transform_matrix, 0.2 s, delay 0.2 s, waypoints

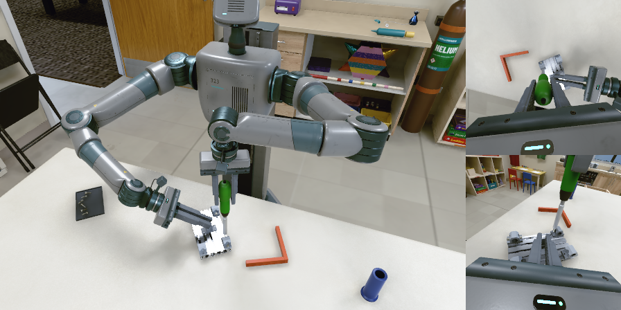R 527 72 61, -24 85 -46, 96 28 1, 10. L 541 140 209, 0 0 -100, 43 -90 0, 36. Base. Camera 1135 379 889, -73 -27 -63, -35 94 1
right matrix: -0.134 0.961 -0.243 0.527 0.444 0.277 0.852 0.072 0.886 0.006 -0.464 0.061; gripper: 0.010
left matrix: 0.904 0.428 0.001 0.541 0.428 -0.904 -0.004 0.140 -0.001 0.004 -1.000 0.209; gripper: 0.036
base: 0.000 0.000 0.000

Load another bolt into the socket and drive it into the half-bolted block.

right matrix: -0.134 0.961 -0.242 0.526 0.452 0.277 0.848 0.071 0.882 0.004 -0.472 0.057
left matrix: 0.904 0.427 0.000 0.541 0.427 -0.904 -0.008 0.140 -0.004 0.007 -1.000 0.202; gripper: 0.026
